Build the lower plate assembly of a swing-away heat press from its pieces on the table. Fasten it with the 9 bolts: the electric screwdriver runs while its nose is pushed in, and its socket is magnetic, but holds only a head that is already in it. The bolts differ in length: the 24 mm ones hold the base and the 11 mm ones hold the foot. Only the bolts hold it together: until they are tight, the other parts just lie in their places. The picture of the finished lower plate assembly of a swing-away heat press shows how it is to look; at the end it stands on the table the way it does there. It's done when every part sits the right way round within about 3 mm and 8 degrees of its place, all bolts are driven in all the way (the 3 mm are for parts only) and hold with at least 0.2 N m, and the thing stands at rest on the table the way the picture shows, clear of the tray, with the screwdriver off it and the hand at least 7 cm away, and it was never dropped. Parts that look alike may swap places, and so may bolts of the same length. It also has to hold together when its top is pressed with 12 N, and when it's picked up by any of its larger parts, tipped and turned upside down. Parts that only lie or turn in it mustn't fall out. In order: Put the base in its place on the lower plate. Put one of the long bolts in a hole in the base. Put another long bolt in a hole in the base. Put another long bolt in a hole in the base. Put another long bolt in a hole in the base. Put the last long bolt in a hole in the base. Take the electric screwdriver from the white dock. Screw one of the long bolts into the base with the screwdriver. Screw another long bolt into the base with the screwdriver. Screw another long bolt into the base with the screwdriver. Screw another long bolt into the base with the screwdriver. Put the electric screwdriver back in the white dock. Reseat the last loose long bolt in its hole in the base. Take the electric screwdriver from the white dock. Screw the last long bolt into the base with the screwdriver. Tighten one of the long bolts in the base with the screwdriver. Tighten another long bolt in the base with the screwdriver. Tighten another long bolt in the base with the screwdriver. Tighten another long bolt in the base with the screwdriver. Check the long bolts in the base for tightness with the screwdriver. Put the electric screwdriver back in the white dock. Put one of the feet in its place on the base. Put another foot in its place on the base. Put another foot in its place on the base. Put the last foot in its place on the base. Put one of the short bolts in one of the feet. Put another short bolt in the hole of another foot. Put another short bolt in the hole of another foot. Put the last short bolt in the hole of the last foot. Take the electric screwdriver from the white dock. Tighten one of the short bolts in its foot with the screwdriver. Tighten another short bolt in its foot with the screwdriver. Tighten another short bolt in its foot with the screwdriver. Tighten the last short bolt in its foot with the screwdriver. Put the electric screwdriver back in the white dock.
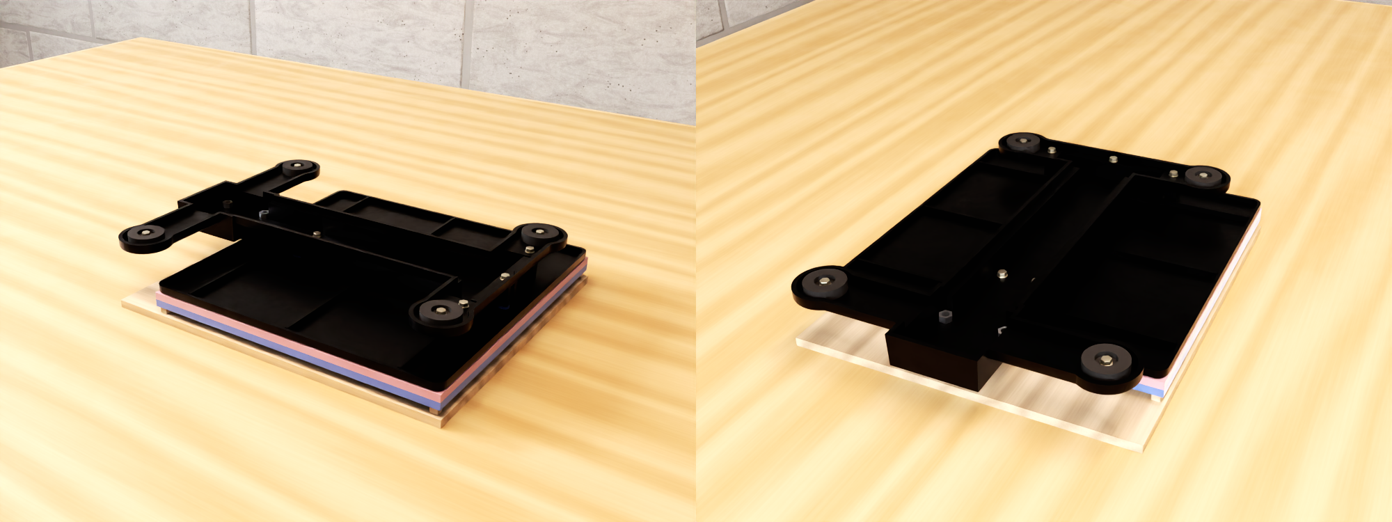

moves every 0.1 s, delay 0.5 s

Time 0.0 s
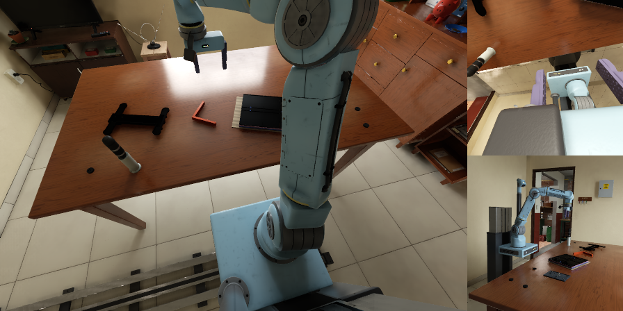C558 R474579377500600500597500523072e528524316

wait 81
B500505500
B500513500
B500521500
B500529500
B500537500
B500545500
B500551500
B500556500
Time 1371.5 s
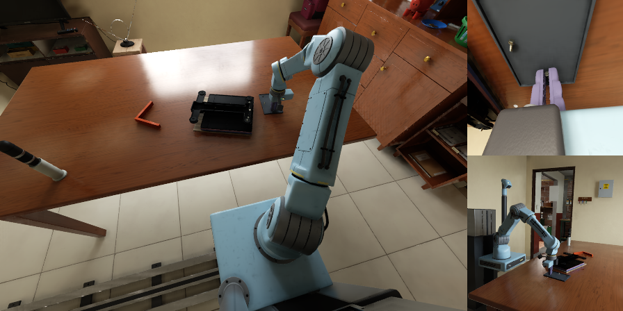C558 R549653415500600499598500522006e560554350

R501500502500530499500
R501500501500530500500e493500501
R501500501500530500500
R502500501500530500500
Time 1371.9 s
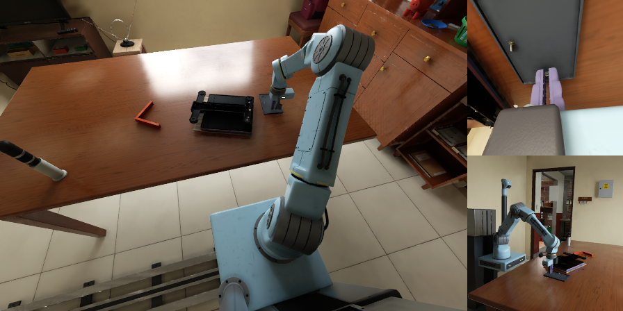C558 R549651415500600500600500504006e559552349

R500500502500530500500
R501500502500530500500
R501500502500530500500
R501500502500530500500
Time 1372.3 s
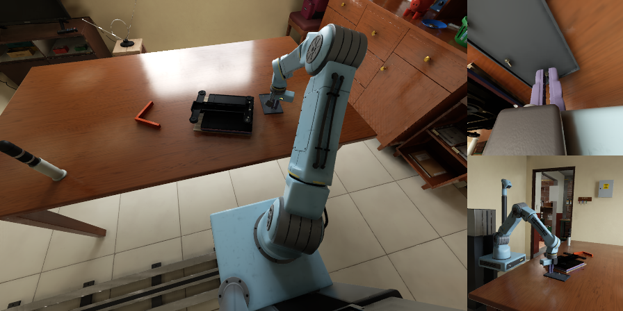C558 R550651416500600500592500460006e555552350

R502501501500530500500
R502500501500530500500e494501502
R502500502500530500500
R501500502500530500500
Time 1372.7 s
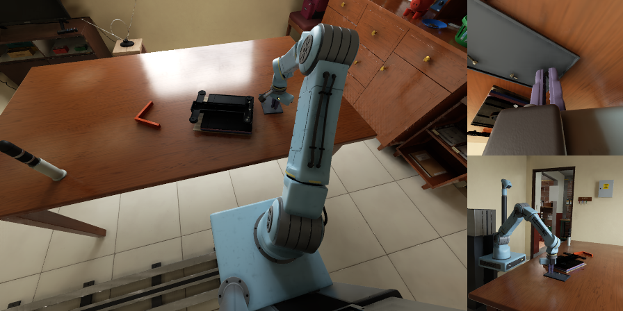C558 R550651416500600500565500424006e550551350

R500500501500530500500
R501500501500530500500
R501500501500528501500
R501502501500521501500
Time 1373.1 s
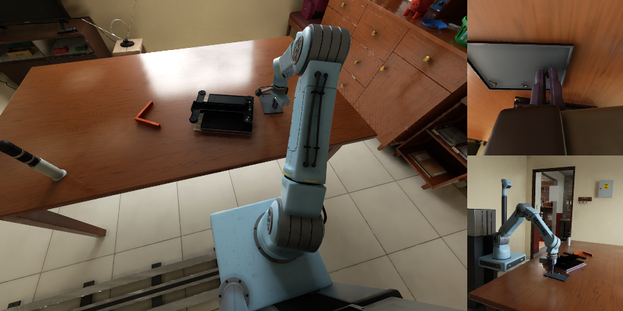C558 R551651417500600500524500403006e547552351

R501504501500513500500
R500505501500506500500
R500503500500502500500
R500502500
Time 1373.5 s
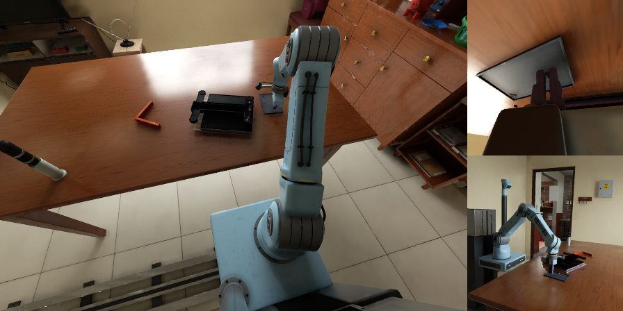C558 R551651417499600500476500403006e542552352

R500502500
hold
hold
hold
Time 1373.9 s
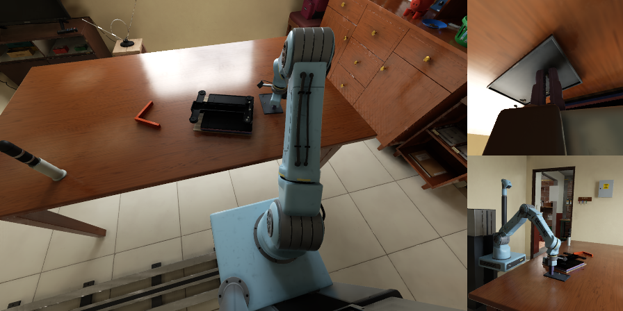C558 R551652418499600500467500405006e541553353

hold
hold
R500500500500500500505
hold
R500500500500500500506
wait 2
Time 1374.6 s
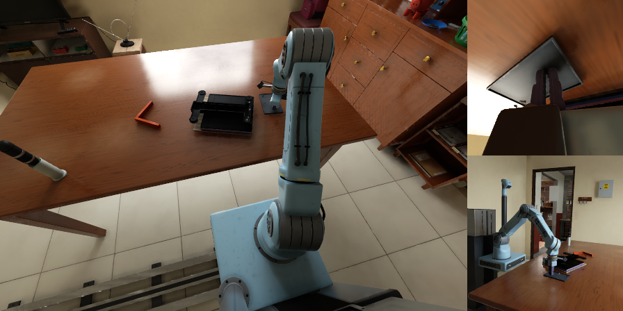C558 R551653418499600500468500405006e541553353

hold
hold
hold
hold
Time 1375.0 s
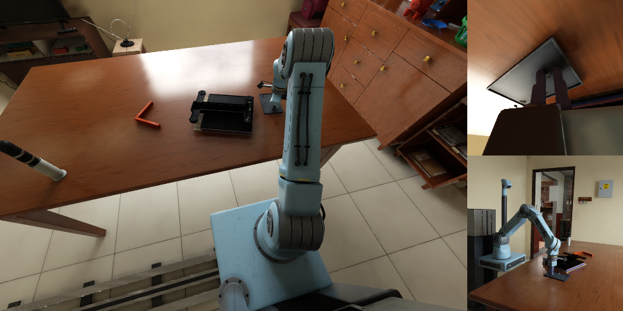C558 R551653418499600500468500405012e541553353

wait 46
R500495500
R500489500500500500503
R502486500503500509503
R506487499507500520495
R511490497509500528500e556494485
R509493496510500532500e556501487
R509495497511501533500
R510495497512501534500
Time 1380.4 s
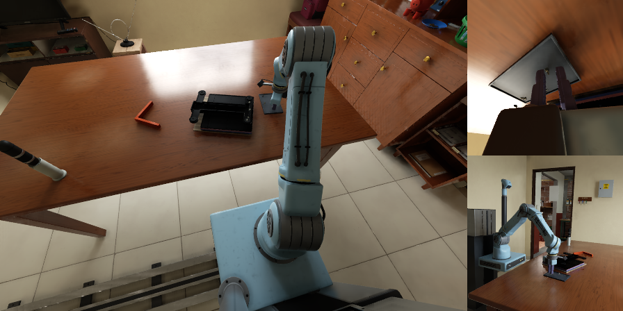C558 R551649418494600501468499405015e544551351

R512494496512500534500
R512493496512500533500
R509498497509500525500
R506505499505500514500
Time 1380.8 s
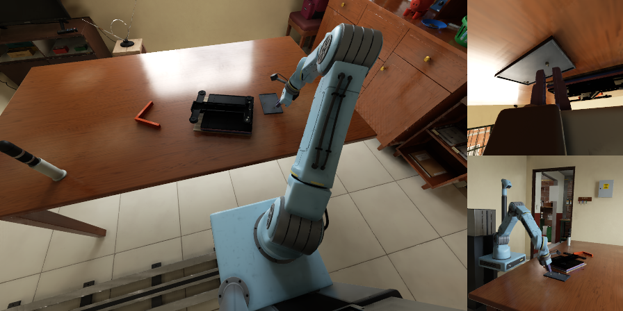C558 R554646416453587515468499405011e567551345

R501507500502500507500
hold
hold
hold
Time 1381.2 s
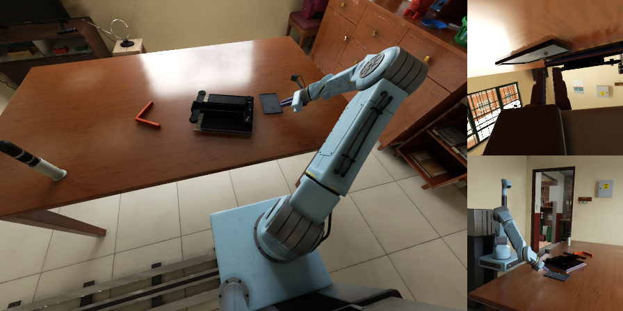C558 R559644415420553527468500405011e592563340

R500501500
hold
hold
hold
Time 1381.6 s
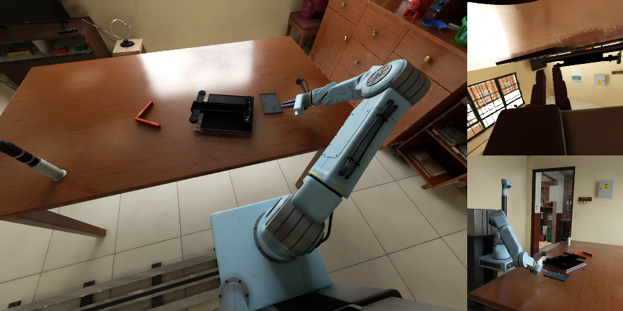C558 R559646415418550528468500405011e595566340

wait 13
R498501500
R493504502500501500500
R488506504500502500500
R484508505500503500500
R484508505500503500500
R488507504
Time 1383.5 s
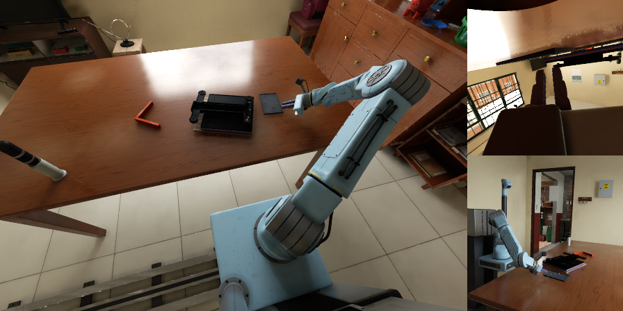C558 R559646415418550528467500405011e595566340

R492505503500501500500
R494505502
R495504502
R497503501
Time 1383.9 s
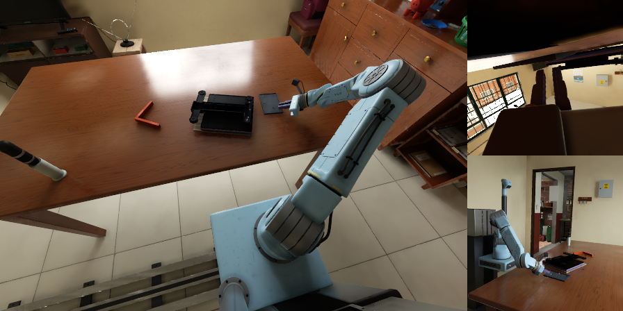C558 R554649417419550531464500407011e593567342

R499502500
hold
hold
hold
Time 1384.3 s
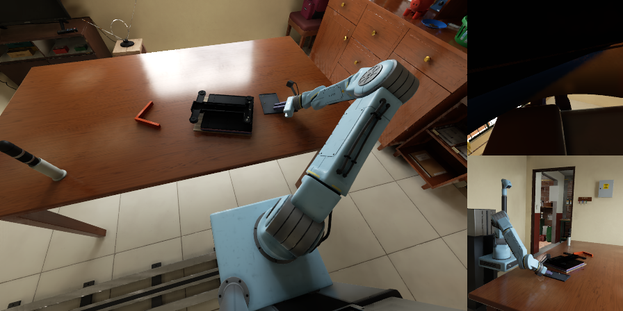C558 R550651418419550532463500407011e593569344

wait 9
R499502500500500500494
R499502500500500500494
R500502500500500500495
R500502500
hold
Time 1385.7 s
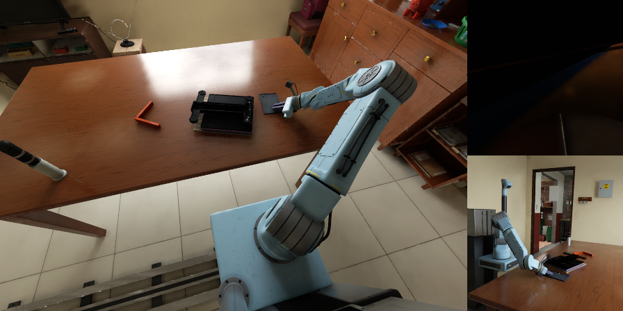C557 R550651418419550532463500407011e593569344

hold
hold
hold
hold
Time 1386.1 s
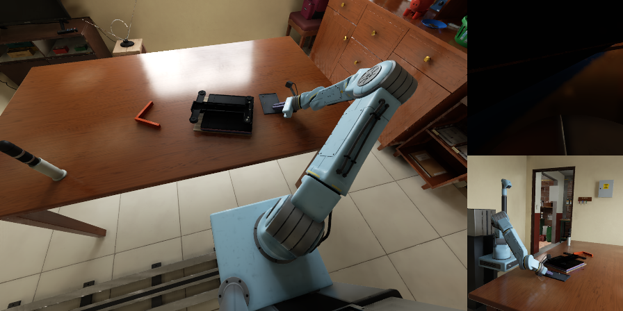C557 R550651418419549532463500407006e593569344

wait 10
R500501500
R500497500
R499491500499499499500
R497483500499499497500
R492478501498498494500
R482480502495496486500
R471484504493493478500
R465485505492492474500
R465485506492492472500
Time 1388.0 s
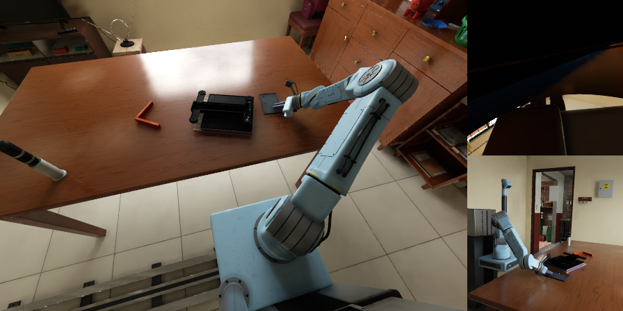C558 R549649418419550531464499407006e590565343

R466485505493492471500
R467484505494492471500
R470485505495492473500
R473487505496493477500
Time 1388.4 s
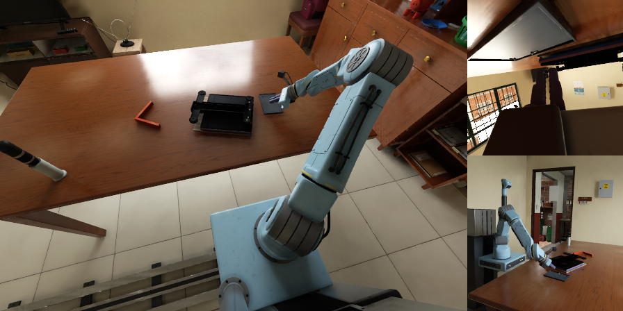C558 R540641419432570521471500404006e569552345

R481491504498495483500
R489496502499498490500
R495499501499499495500
R497500500
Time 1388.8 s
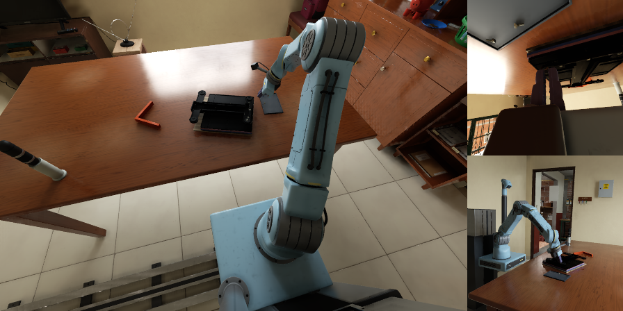C558 R526634421465593506483500402006e541547347

R499500500
R500500500500500499500
hold
hold
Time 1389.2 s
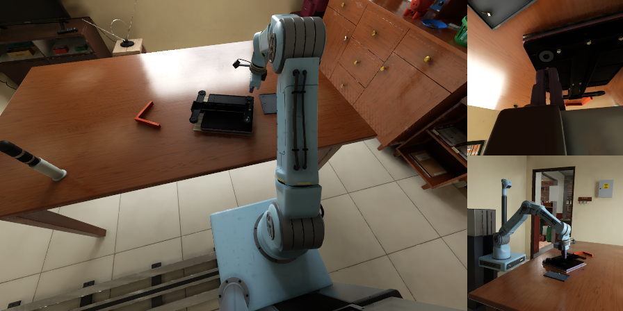C558 R519631422485599502488500401006e531547348

hold
hold
hold
hold
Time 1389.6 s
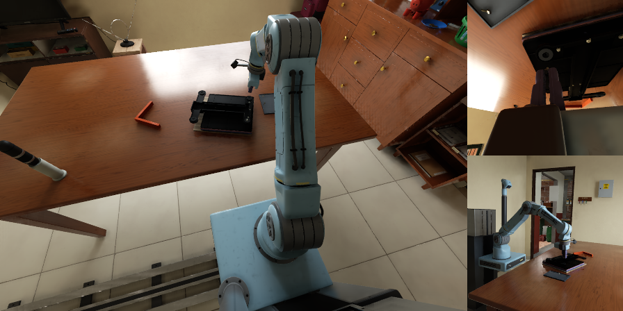C558 R519631422487599501489499401006e530547348

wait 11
R499502500500500494500
R499505500500500487500
R497509500500500479500
R498511500501501473500
R497512500501501475500
R498512500500500481500
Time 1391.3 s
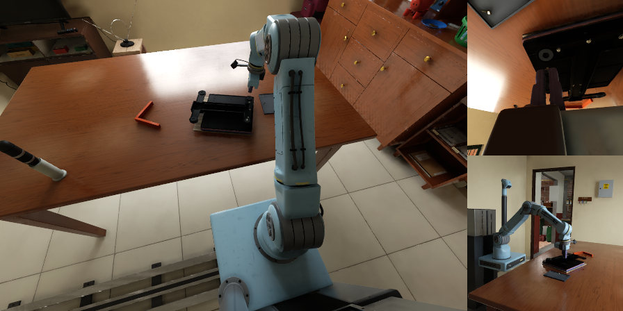C558 R519631422492600501489500401006e528547348

R500510500500500489500
R499507500
hold
R500502500
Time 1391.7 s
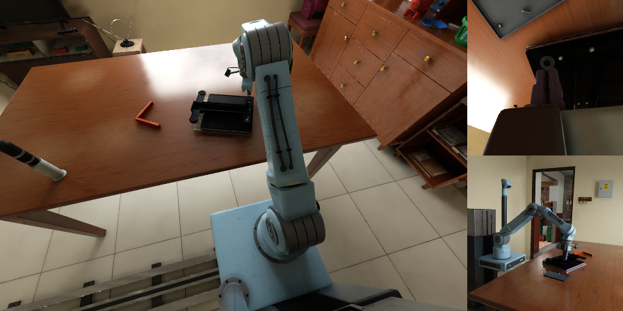C558 R518635422523597501489504401006e513552348

hold
hold
hold
hold
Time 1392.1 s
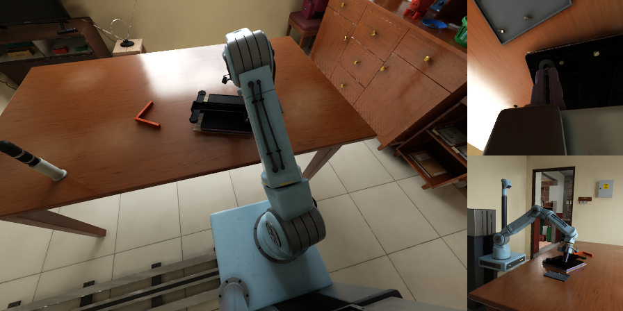C558 R518639422532595501489505401006e508555349

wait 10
R500500501499500500500
hold
hold
hold
hold
hold
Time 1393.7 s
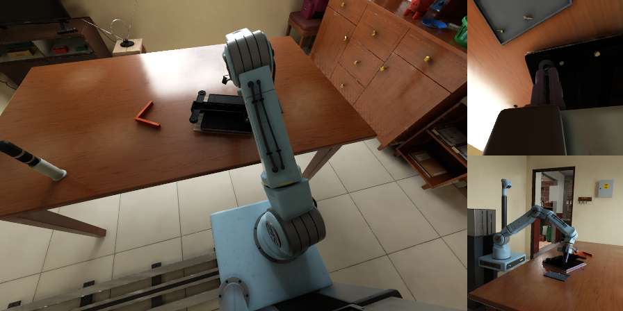C558 R518639422532595501489505401006e508555349

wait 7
R500501500
R500502500
R500504500
hold
hold
hold
hold
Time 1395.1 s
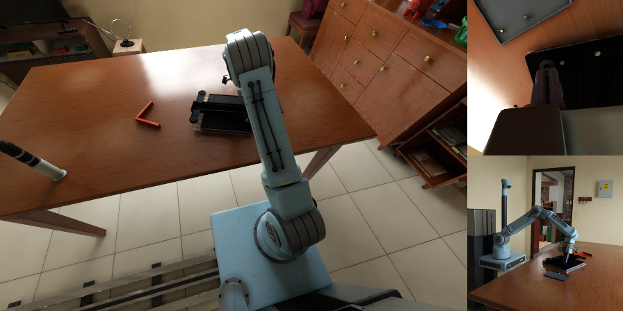C558 R518639423532595501489504401006e508556349

hold
hold
hold
hold
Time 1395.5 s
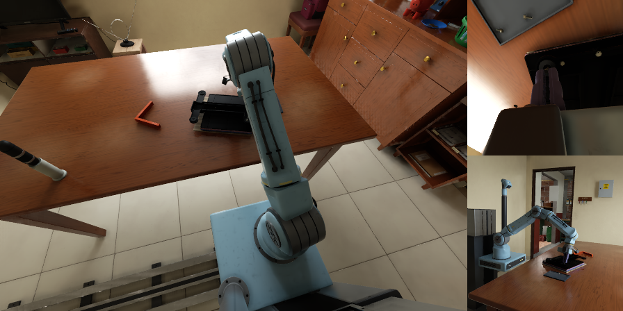C558 R518640423532595501489504401006e508556350

hold
hold
hold
hold
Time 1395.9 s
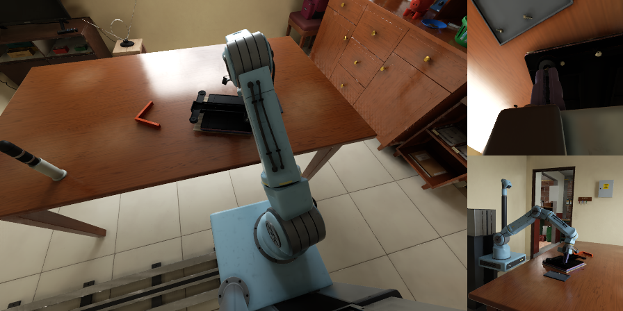C558 R518640423532595501489504401006e508556350

hold
hold
R500501501
R500501501500497500500
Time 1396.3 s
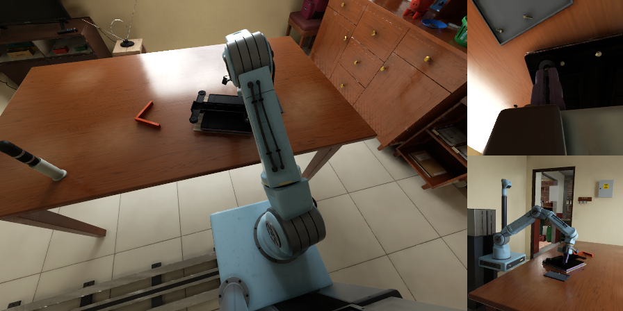C558 R518640423532595501489504401006e508556350

R499501500500492500500
R498501499500492500500
R498501498
R500500499500501500500
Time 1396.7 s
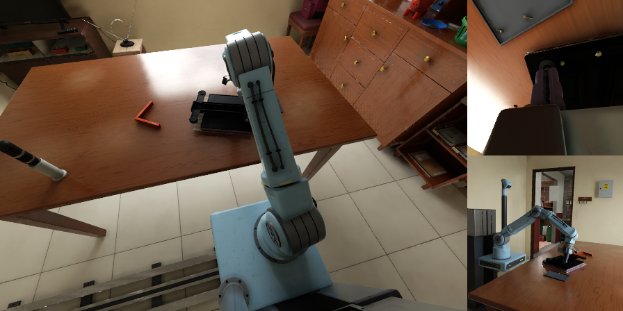C558 R518640423532595501489504401006e508556350

R501500499500507500500
R502500500500511500500
R502500501500512500500
R502500501500509500500
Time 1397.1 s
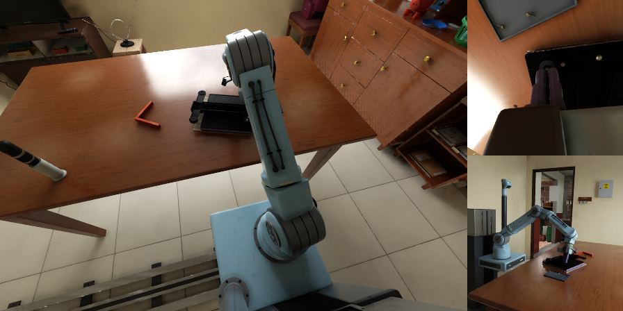C558 R518640422532595503498504400006e508555349

R501501502500505500500
R501500501500499500500
R499500501500492500500
R498500500500491500500
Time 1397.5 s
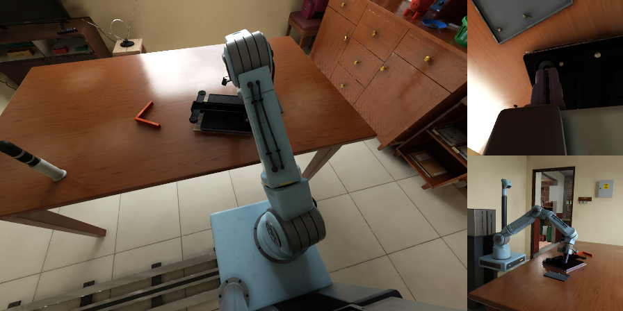C558 R518640422532595499484504401006e507556350

R499500499500495500500
hold
hold
hold
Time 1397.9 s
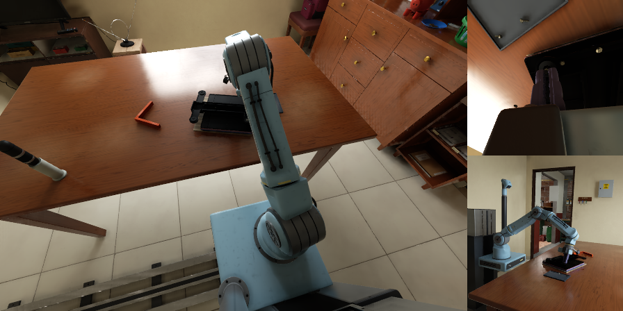C558 R518640423532595498483504402006e507557350

hold
hold
hold
hold
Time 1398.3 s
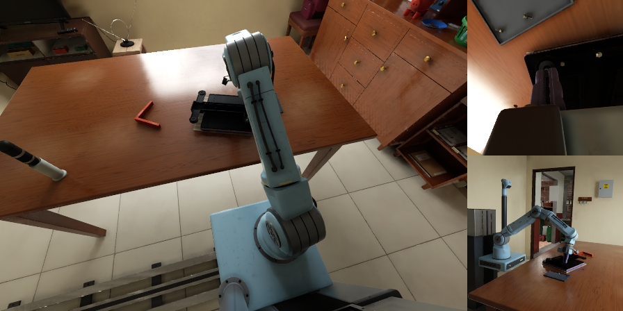C558 R518640423532595501490504401006e508556350

hold
hold
hold
hold
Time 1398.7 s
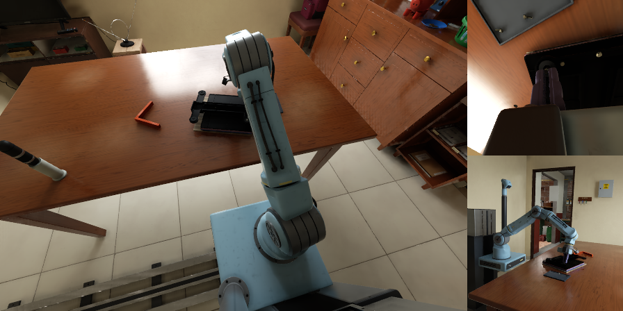C558 R518640423532595501490504401006e508556349

hold
hold
hold
hold
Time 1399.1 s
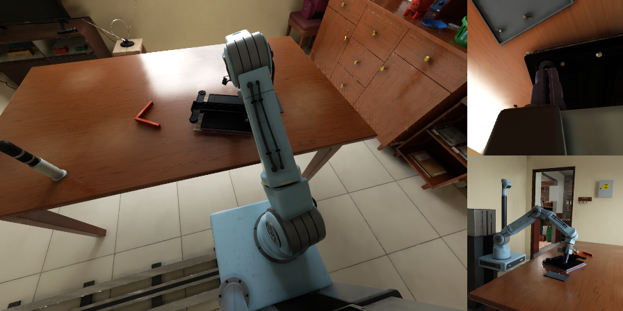C558 R518640423532595501490504401006e508556349

R499500499
hold
hold
hold
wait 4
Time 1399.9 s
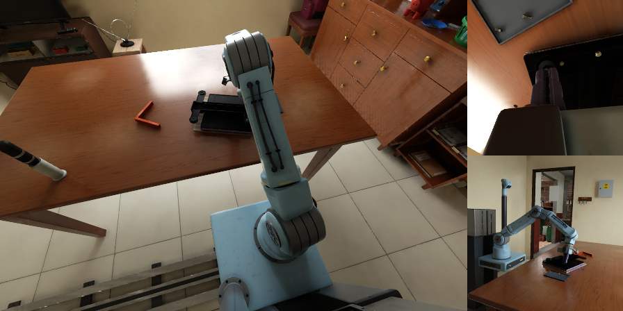C558 R518640422532595501490504401006e507556349

hold
hold
hold
hold
hold
R500501500500500500505
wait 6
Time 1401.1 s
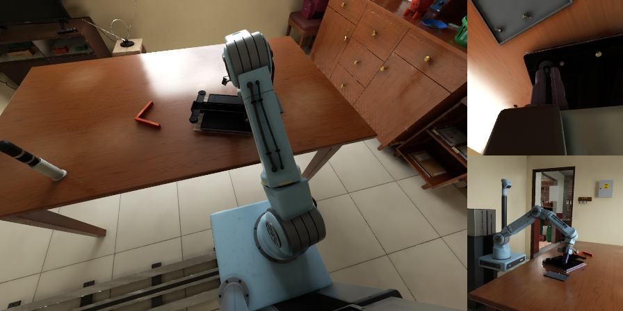C558 R518640422532595501490504401011e507556349

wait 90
R500498500
R500493501
R500487501500500502500
R501482501500500505500
R504483500500500511500
R506490499501499519500
R508496499501499524500
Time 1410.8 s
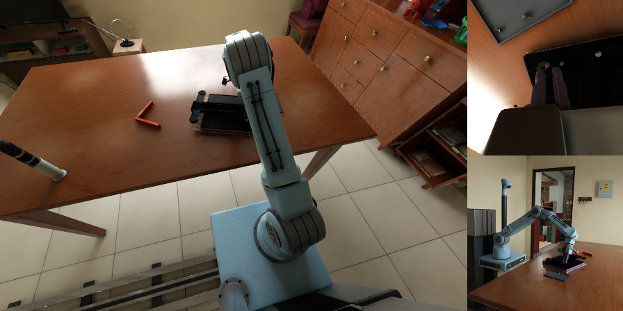C558 R518640422532595501489504401011e507555349

R508499499500500526500
R508499500500500525500
R507498500501499520500
R503498500501499513500
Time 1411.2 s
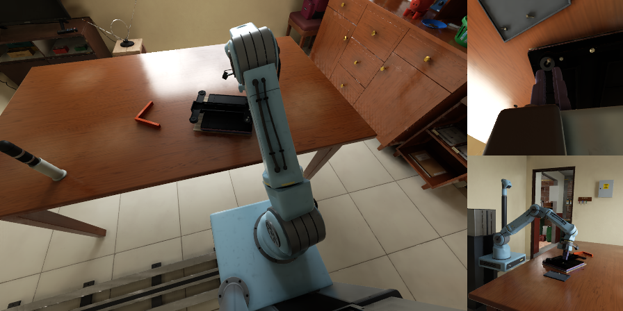C558 R519633422516599501489503401011e516550347

R501500500500500507500
hold
R501501500500500501500
hold
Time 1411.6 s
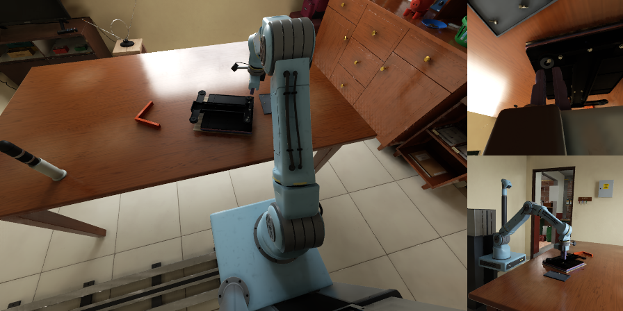C558 R522632422485599502489500401011e533547348

hold
hold
hold
hold
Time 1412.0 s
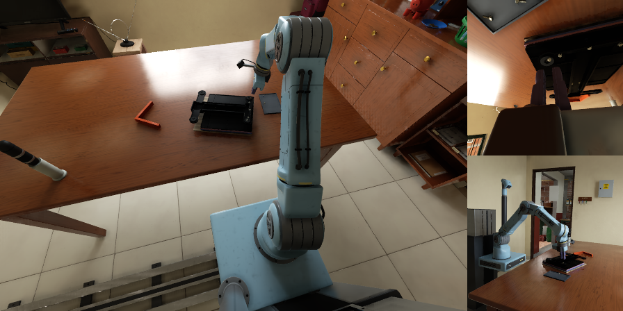C558 R522632422476597502490500401011e536547348

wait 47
R500500500500503502500
R499501499500507504500
R499503498502514508500
R499504497504522513500
R500504497505527515500
